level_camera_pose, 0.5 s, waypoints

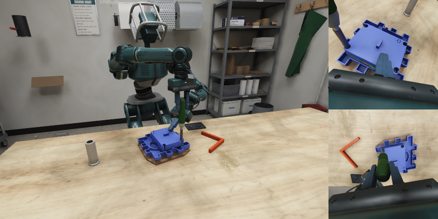R 70 238 666, 0 100 0, -89 0 -46, 30. L 24 387 750, -60 60 -53, -66 0 75, 0. Base. Camera 466, -1 35 94, 100 2 0
R517559417500600500411500454030 L506597437440560447434500575000 B500500500

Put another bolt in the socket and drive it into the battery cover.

R517561416500600500411500454000 L506599438441562448433500575000
